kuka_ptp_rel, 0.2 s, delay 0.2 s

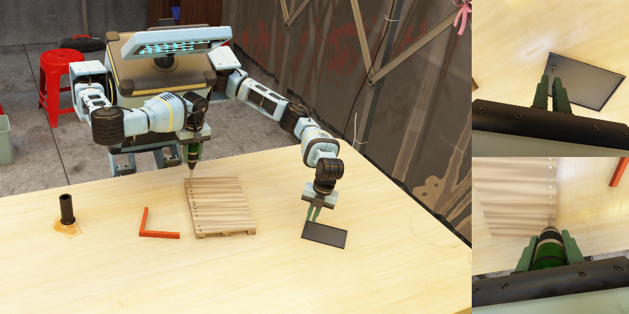R joints 127 7 -89 116 97 -88 109, 328 40 166, 0 0 -100, 0 -100 0, 38. L joints 106 37 -75 52 84 -91 -25, 638 361 52, -7 -10 -99, 63 77 -12, 9. Torso joints 366. Base. Camera 1734 -542 1150, -74 40 -54, 42 90 9

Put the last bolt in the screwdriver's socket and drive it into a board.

R: PTP_REL {A1 -0.22, A2 0.00, A3 -0.26, A4 0.11, A5 -0.35, A6 0.17, A7 0.09}
R: GRIP(0.3)
L: PTP_REL {A1 -1.22, A2 -0.64, A3 0.11, A4 -1.22, A5 -0.47, A6 1.27, A7 -0.70}
L: GRIP(9.3)
